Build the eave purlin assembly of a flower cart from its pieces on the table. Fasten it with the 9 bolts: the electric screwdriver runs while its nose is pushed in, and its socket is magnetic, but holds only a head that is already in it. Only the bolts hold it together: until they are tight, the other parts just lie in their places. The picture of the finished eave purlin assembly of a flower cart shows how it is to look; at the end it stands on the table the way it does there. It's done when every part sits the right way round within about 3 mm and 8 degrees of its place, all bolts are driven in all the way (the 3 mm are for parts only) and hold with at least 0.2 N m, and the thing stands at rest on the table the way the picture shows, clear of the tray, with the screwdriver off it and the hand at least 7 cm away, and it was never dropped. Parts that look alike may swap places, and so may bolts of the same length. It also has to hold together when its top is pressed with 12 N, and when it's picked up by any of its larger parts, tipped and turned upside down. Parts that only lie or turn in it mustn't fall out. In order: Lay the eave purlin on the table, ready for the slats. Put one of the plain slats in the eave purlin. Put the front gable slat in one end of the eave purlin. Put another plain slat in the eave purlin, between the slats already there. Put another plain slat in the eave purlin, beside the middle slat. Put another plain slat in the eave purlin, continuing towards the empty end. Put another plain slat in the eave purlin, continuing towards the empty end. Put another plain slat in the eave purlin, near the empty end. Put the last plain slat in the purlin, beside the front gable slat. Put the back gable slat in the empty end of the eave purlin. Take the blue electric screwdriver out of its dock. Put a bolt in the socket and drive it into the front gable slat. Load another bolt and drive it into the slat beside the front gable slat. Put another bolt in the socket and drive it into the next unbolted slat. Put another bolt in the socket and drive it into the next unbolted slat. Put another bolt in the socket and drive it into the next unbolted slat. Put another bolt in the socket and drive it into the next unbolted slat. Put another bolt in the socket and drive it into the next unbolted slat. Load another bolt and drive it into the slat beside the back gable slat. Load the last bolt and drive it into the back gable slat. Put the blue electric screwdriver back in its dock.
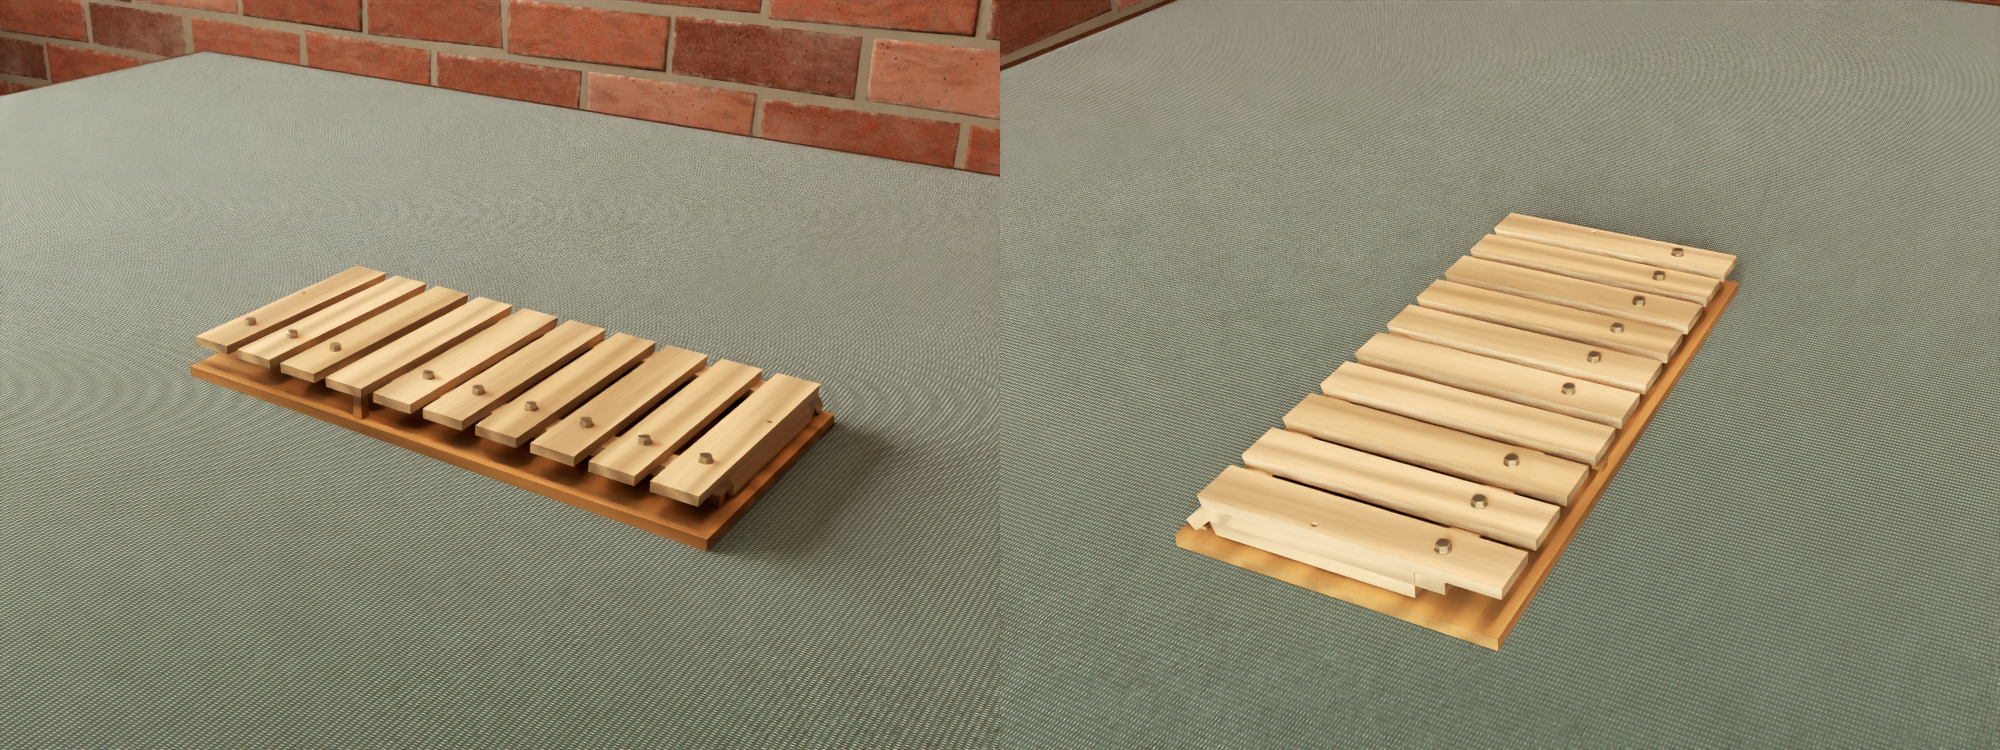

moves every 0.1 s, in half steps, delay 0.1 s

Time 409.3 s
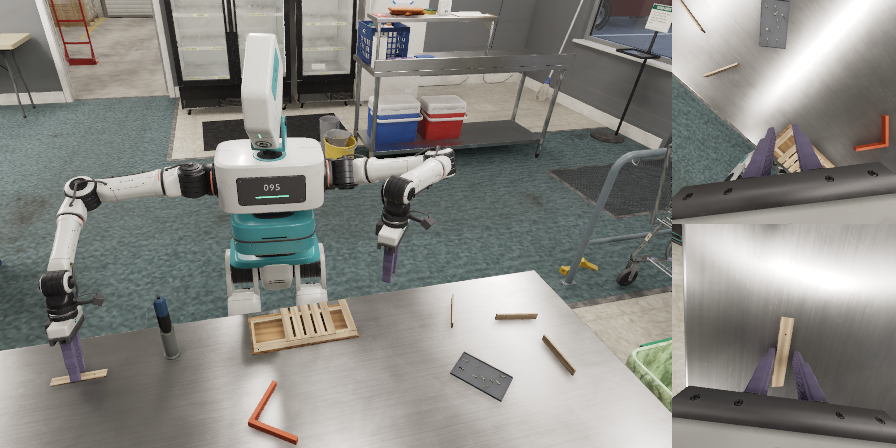C533 R332751445507595470524470408033e317662535 L540691485499600499462499408032e579636548

R500498500522500505504
R500498500526500507500
R500498500528500509505
R502498500524500507500
R500498500516500505500
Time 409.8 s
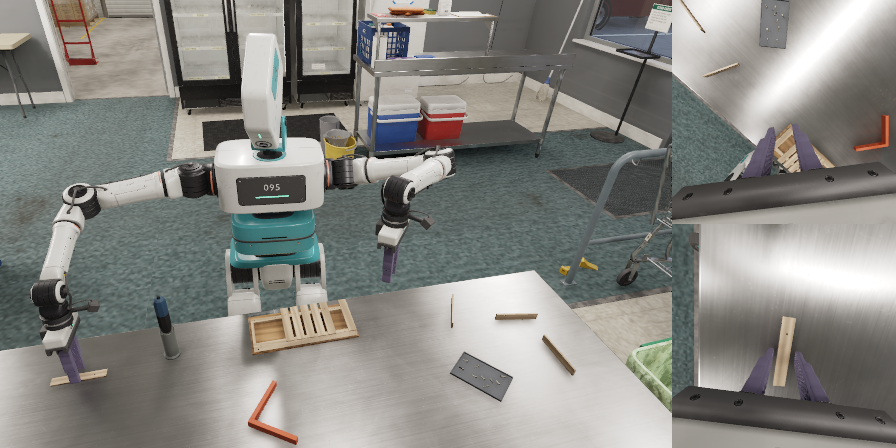C533 R331751445502600491525491404038e322662523 L540691485499600499462499408032e579636548

R498500500510500504500e513492475
R500500500
hold
hold
hold
